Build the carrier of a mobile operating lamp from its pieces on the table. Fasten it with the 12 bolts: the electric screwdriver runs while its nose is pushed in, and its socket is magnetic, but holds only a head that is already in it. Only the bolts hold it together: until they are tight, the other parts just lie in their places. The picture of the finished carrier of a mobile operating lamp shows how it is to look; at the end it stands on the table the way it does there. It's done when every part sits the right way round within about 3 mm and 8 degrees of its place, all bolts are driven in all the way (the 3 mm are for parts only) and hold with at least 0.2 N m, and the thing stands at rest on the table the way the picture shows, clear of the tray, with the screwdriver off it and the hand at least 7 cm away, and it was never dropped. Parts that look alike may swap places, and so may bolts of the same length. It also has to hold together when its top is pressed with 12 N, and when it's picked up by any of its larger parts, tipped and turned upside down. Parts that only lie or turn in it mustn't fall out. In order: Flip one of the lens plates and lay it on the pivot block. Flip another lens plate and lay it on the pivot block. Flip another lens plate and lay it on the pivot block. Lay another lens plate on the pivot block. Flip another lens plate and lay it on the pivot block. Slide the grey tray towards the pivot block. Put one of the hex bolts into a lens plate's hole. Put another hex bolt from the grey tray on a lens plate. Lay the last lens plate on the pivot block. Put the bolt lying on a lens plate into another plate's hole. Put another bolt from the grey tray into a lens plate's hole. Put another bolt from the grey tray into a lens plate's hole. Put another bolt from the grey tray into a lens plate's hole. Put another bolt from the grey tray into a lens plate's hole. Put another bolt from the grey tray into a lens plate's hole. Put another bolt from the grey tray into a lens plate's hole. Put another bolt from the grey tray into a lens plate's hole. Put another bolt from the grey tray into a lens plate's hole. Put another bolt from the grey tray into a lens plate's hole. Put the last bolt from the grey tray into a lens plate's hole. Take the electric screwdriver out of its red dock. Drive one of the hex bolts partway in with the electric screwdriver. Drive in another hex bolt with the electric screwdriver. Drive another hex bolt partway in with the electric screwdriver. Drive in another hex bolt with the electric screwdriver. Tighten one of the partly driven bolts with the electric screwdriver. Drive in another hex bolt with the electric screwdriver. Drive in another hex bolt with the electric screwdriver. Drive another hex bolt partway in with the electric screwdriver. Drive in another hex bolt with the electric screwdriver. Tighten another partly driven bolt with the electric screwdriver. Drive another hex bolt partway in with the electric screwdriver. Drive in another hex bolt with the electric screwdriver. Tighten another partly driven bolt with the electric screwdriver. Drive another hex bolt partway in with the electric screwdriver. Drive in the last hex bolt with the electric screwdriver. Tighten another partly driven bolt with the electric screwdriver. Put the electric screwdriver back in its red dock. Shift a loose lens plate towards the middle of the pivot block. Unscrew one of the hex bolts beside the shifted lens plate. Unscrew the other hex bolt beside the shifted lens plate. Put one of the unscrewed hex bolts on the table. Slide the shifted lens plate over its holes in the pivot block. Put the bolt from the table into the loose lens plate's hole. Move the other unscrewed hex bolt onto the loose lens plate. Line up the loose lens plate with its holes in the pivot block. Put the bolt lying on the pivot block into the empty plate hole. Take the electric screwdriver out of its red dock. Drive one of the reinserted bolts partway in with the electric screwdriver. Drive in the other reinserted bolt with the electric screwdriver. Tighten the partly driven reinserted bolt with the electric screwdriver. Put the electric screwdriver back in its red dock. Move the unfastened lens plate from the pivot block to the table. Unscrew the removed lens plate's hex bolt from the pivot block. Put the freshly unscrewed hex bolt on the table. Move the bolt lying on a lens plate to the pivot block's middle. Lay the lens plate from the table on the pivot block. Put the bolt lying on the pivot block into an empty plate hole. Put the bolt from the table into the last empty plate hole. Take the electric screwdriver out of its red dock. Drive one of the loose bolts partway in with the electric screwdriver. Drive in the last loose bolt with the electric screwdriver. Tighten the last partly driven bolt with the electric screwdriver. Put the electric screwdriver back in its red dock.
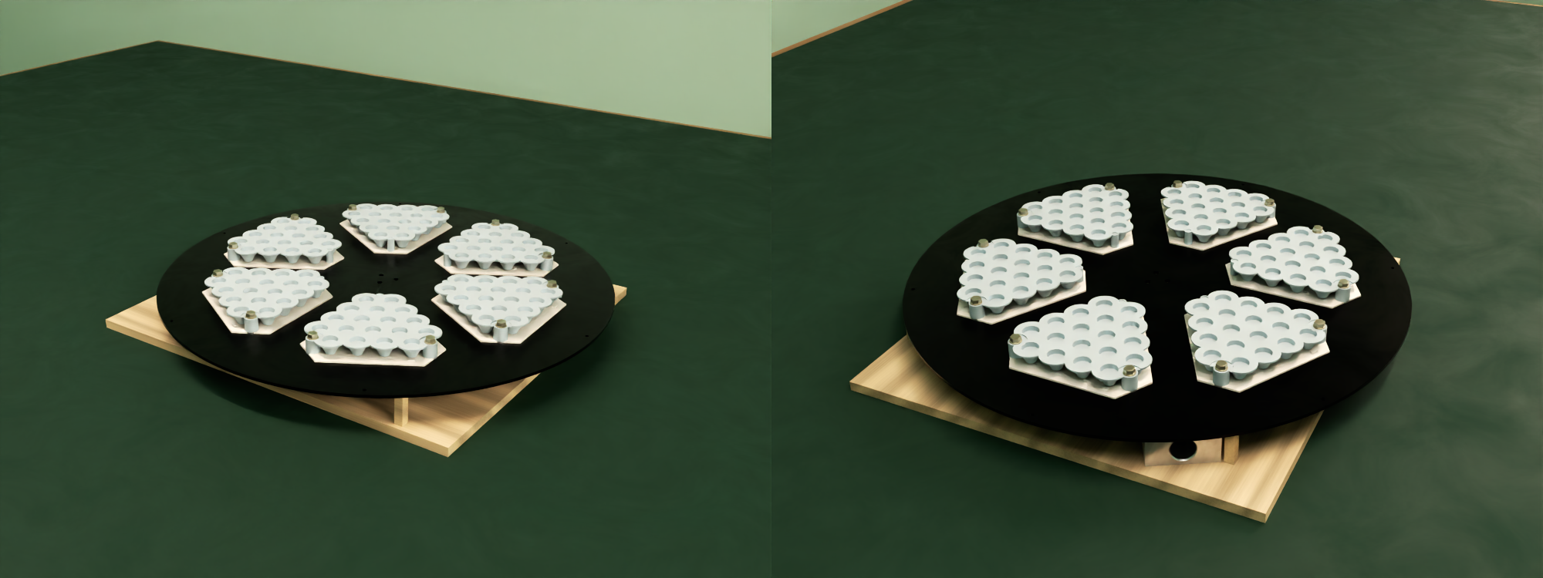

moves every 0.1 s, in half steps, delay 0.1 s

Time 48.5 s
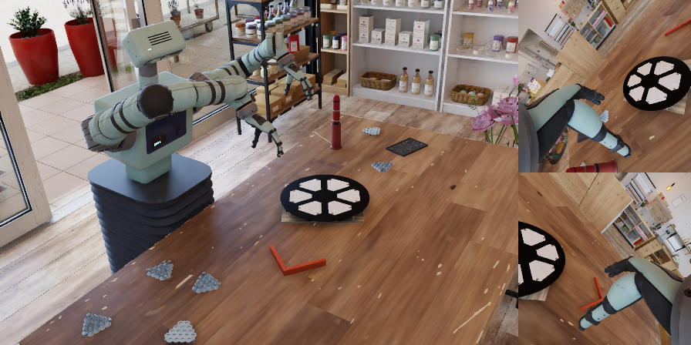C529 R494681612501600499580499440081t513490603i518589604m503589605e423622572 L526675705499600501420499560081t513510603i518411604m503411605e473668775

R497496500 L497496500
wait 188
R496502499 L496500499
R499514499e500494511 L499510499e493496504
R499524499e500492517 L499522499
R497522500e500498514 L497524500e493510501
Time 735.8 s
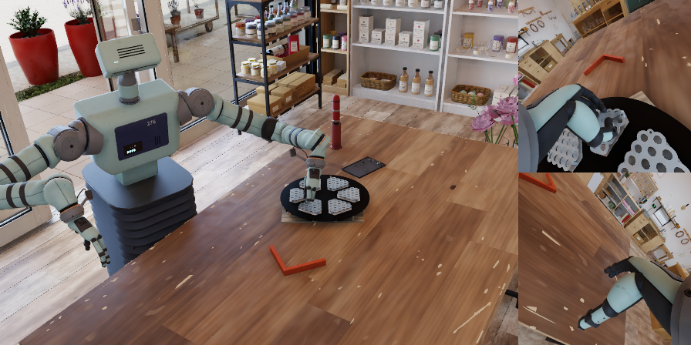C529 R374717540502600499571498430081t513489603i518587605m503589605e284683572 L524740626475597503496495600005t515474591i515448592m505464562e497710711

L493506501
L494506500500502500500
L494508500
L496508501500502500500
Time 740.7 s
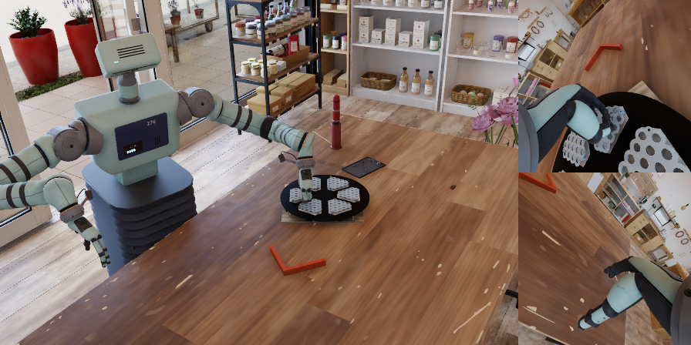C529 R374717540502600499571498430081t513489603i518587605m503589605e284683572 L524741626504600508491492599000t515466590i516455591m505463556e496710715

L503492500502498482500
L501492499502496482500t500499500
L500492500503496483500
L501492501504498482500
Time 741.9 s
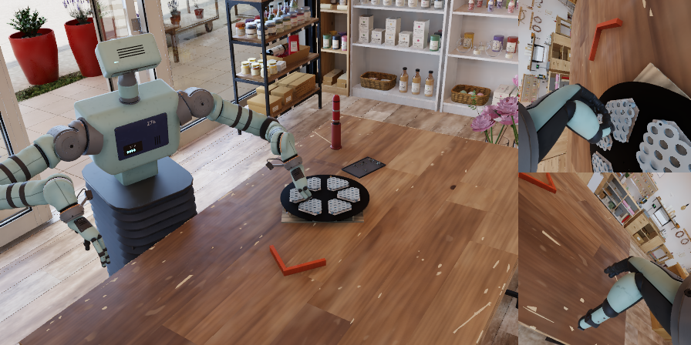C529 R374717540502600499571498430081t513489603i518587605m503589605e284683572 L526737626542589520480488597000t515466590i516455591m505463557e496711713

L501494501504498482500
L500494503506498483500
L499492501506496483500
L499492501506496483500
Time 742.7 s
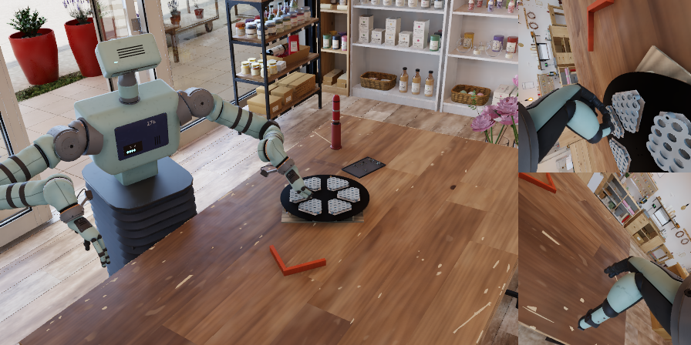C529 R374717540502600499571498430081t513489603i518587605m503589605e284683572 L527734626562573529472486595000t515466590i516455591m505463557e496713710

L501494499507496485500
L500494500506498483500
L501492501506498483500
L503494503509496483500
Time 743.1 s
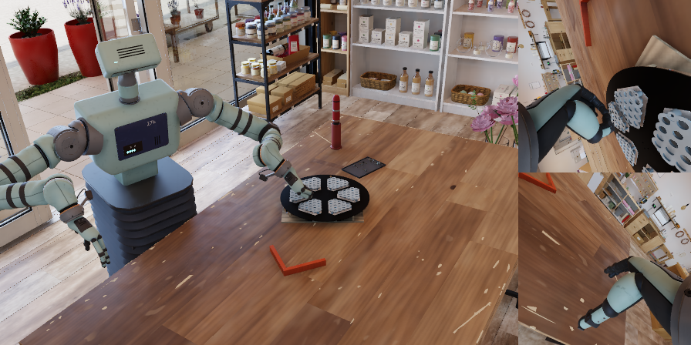C529 R374717540502600499571498430081t513489603i518587605m503589605e284683572 L528733626570563534468485593000t515466590i516455591m505463557e495714707

L501494501509496483500
L503494500506496483500
L503494500506496483500
L508494500504494487500
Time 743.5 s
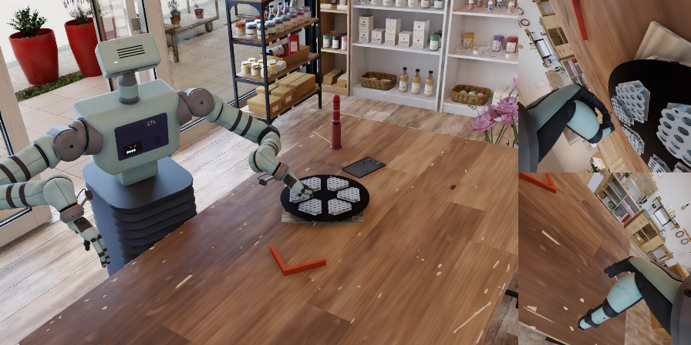C529 R374717540502600499571498430081t513489603i518587605m503589605e284683572 L529732626576551540462484591000t515466590i516455591m505463557e494716704

L516494499503490492500
L524494496503486494500
L530494496501484499500
L535492496500484500500
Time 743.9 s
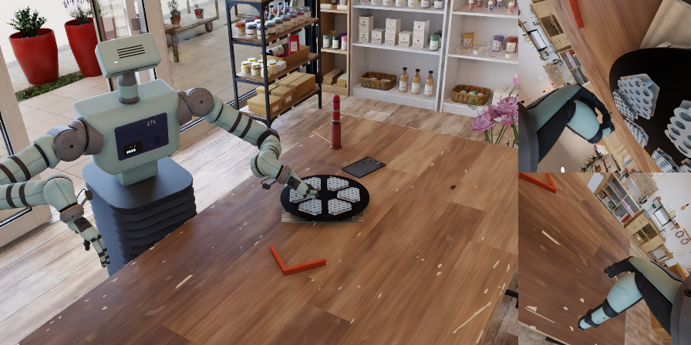C529 R374717540502600499571498430081t513489603i518587605m503589605e284683572 L534731625574547549453484587000t515466590i516455591m505463557e494717699

L537494498500484500500
L537494498500482500500
L537494498500482500500
L537496498499482499500
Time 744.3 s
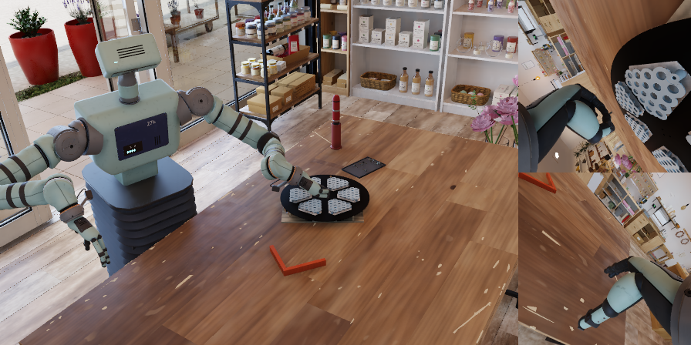C529 R374717540502600499571498430081t513489603i518587605m503589605e284683572 L543730625566547559441484579000t515466590i516455591m505463557e495716692

L537500495499484499500
L537500495500484500500
L537498498500482500500
L537496498499482499500
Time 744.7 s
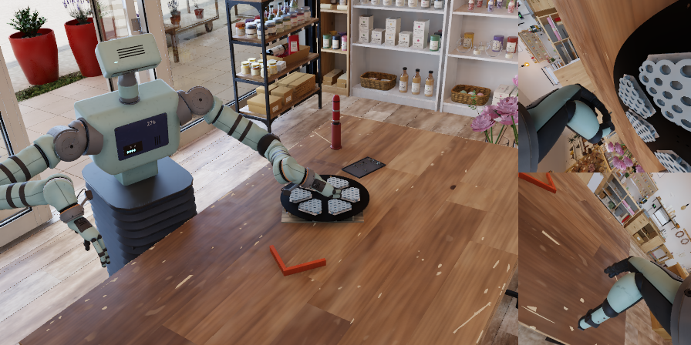C529 R374717540502600499571498430081t513489603i518587605m503589605e284683572 L551731624557547567431484570000t515466590i516455591m505463557e495715684

L537498498499484499500
L535500496500484500500
L534504495500484500500
L525514497499490499500
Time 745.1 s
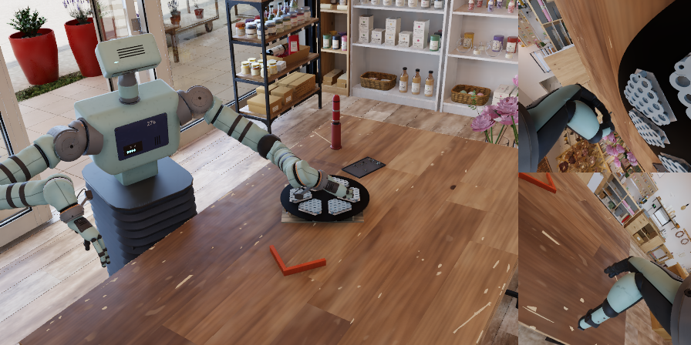C529 R374717540502600499571498430081t513489603i518587605m503589605e284683572 L560732623548547574422484560000t515466590i516455591m505463557e495711676

L513524502499496499500
L506528503
L501528501i500501500e499498496
L499522501
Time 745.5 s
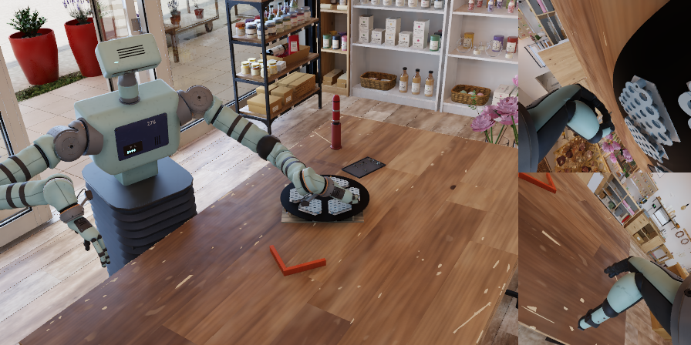C529 R374717540502600499571498430081t513489603i518587605m503589605e284683572 L562738623546547575421484559000t515466590i516456591m505463557e495711674

L497514503
L497506503499500501500t500498499
hold
hold
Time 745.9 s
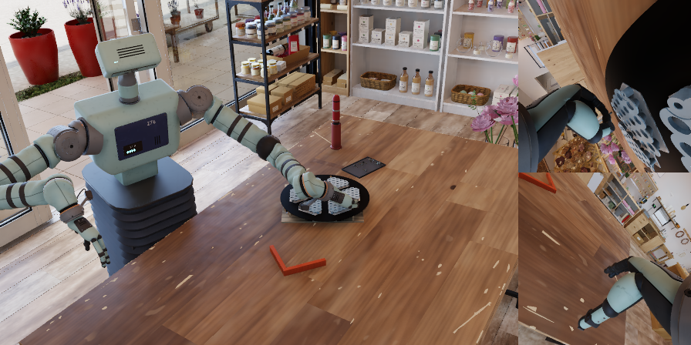C529 R374717540502600499571498430081t513489603i518587605m503589605e284683572 L561741623546547575421484559000t515466590i516456591m505463557e495711674

hold
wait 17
L499498501501502501500
L499498501503504503500
L501500501504504507500
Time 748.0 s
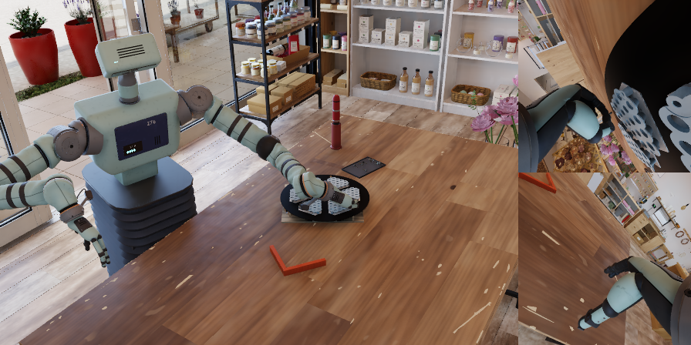C529 R374717540502600499571498430081t513489603i518587605m503589605e284683572 L561741623547547575422483560000t515466590i516456591m505463557e495711675

L500502500506506511500
L500500500507506510500i500502499
L500500500504504507500
L499498501501502504500
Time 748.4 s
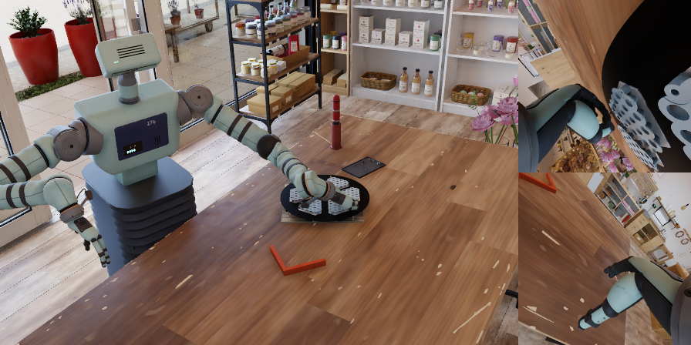C529 R374717540502600499571498430081t513489603i518587605m503589605e284683572 L562742622546547575425475562000t515466590i516456591m505463557e495710674

hold
hold
L499498501
Lt501498499
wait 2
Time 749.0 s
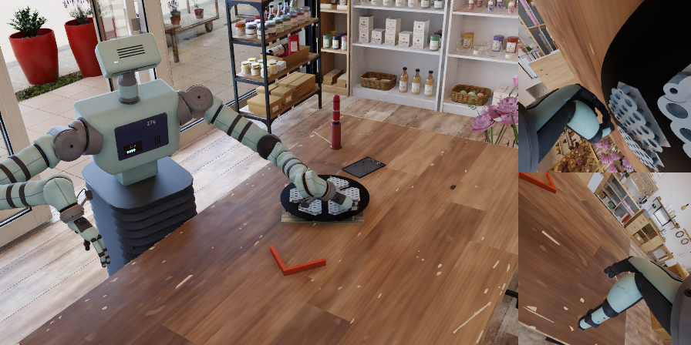C529 R374717540502600499571498430081t513489603i518587605m503589605e284683572 L562742622546547575426474562000t515466590i516456591m505463557e495710674

hold
hold
hold
hold
hold
hold
Lt500498499
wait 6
L497498503
L499500504
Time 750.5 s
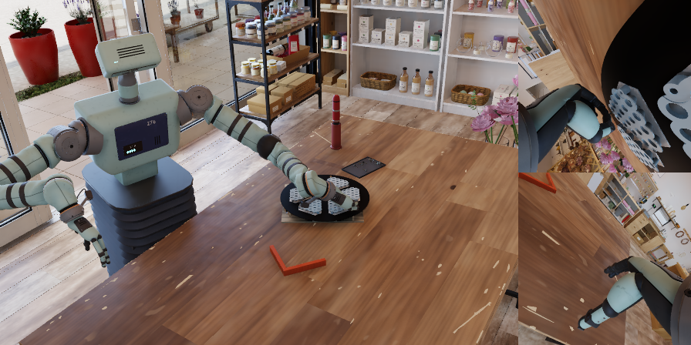C529 R374717540502600499571498430081t513489603i518587605m503589605e284683572 L562742622546547575426474562000t516466590i516456591m505463557e495710674

hold
L500498503
L500498503
L501498501
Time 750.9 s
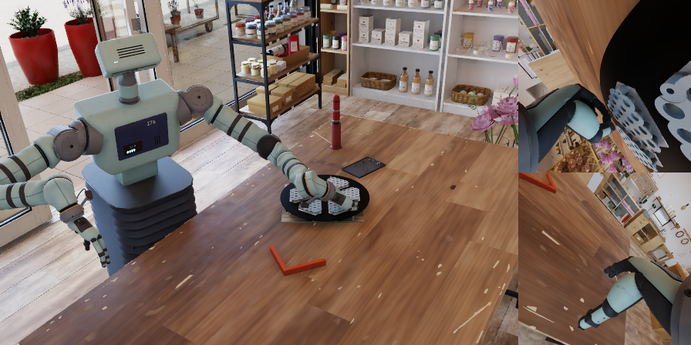C529 R374717540502600499571498430081t513489603i518587605m503589605e284683572 L562742623546547575426474562000t515466590i516456591m505463557e495710674

L503500503
L500500503501500496500
L497498503501500493500
L497498503503502489500
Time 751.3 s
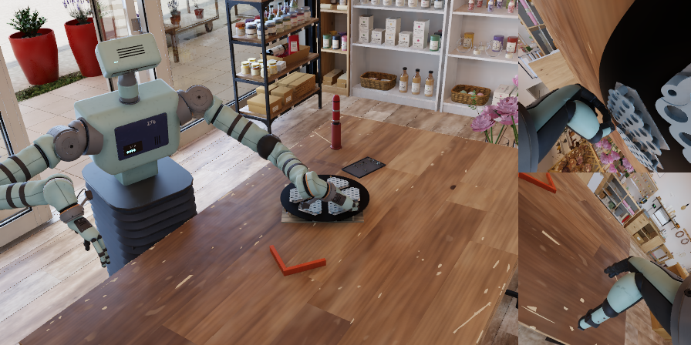C529 R374717540502600499571498430081t513489603i518587605m503589605e284683572 L562743623547546576425475562000t515466590i516456591m505463557e495711674

L497498503506502486500
L496498501504500487500
L497498500503500492500
L499498501501500496500
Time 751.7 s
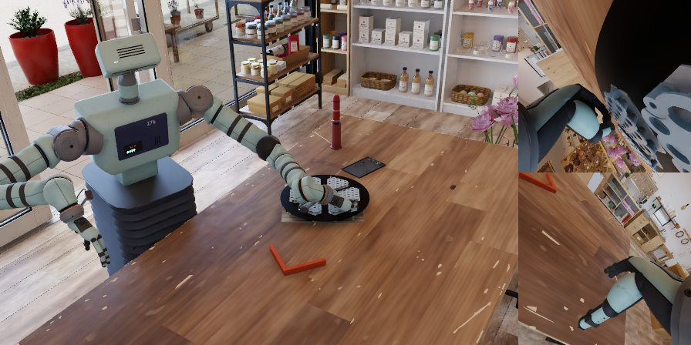C529 R374717540502600499571498430081t513489603i518587605m503589605e284683572 L562743623551539577424480561000t515466590i516456591m505463557e494712674

hold
hold
hold
hold
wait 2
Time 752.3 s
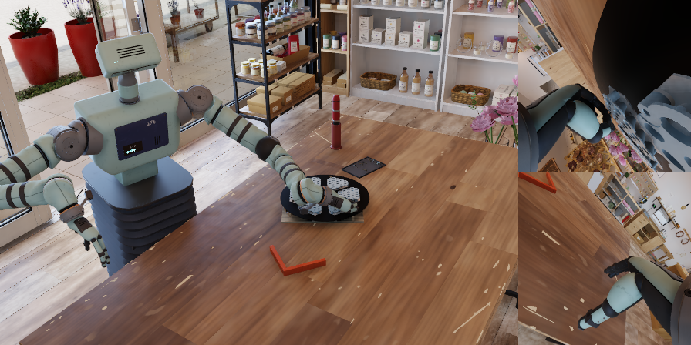C529 R374717540502600499571498430081t513489603i518587605m503589605e284683572 L562743623552538577423481561000t515466590i516456591m505463557e494712674

hold
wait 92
Lt500499499i500501499
L499498501t500499500i500501500
Lt500501500i500499500
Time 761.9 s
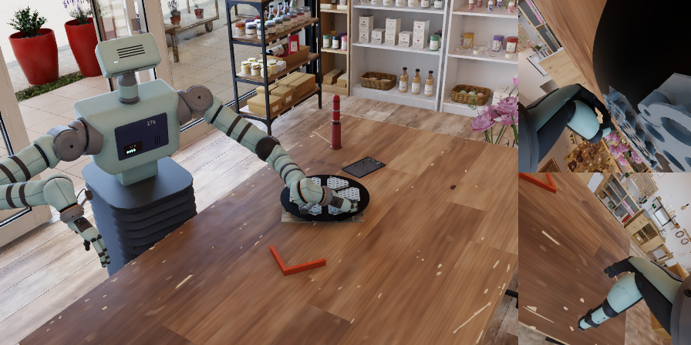C529 R374717540502600499571498430081t513489603i518587605m503589605e284683572 L562743623552538577423481561000t515466590i516456591m505463557e494712674

Lt500502500i500498500
hold
Li500498500m500500502
Lm500501504
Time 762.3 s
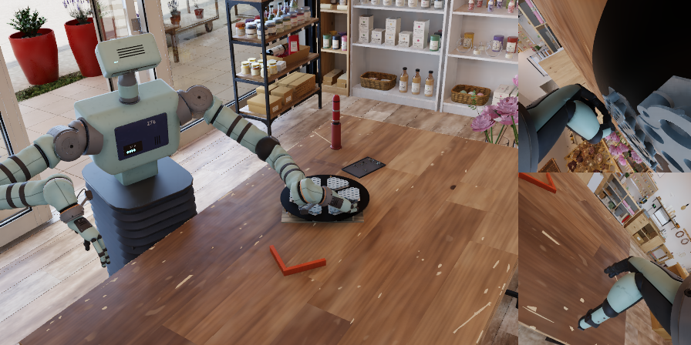C529 R374717540502600499571498430081t513489603i518587605m503589605e284683572 L562743622552538577423481561000t515468590i516454591m505463557e494712674

L497498503i499499501m500501504
Lt499501500m500500503
L499496501m500500502
Lt499505500i499495500
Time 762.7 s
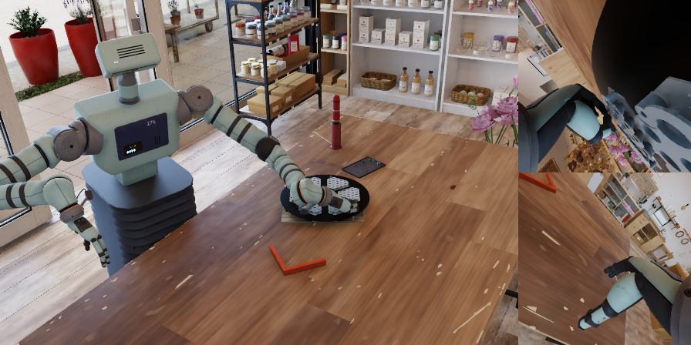C529 R374717540502600499571498430081t513489603i518587605m503589605e284683572 L561743622552538577423481561000t515468590i515453592m505463561e494712674

L499496501m500500501
hold
L499496501i500499500
hold
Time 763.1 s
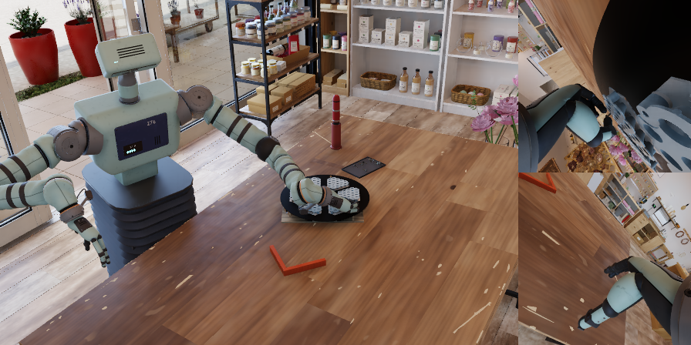C529 R374717540502600499571498430081t513489603i518587605m503589605e284683572 L561743622552538577423481561004t514473590i515448592m505463562e494712674

L497494500
L494490497
L493484496
L490472493
L490456487
